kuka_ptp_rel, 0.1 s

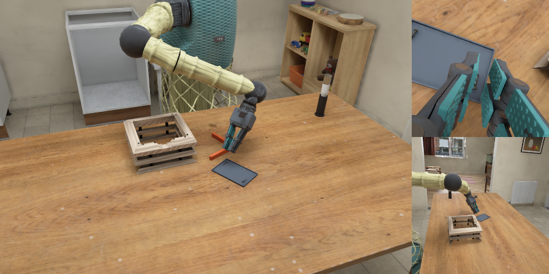R joints 95 38 64 104 -123 -97 133, 783 -270 76, 29 -62 -73, -90 -44 2, 15. Torso joints 621. Base. Camera 1705 -862 816, -74 39 -54, 46 89 1

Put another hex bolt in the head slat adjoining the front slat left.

PTP_REL {A1 -0.33, A2 -0.22, A3 -0.46, A4 -0.35, A5 -0.38, A6 0.30, A7 0.34}
